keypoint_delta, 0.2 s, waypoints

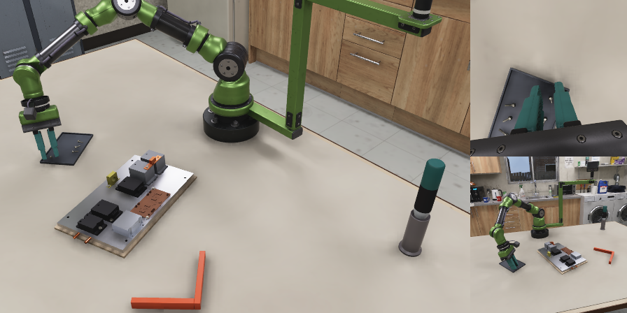R -506 731 1018, 12 95 -28, -92 0 -40, 20. Camera 757, 0 59 81, 100 0 0

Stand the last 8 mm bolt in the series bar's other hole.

R500500500493500497508500503
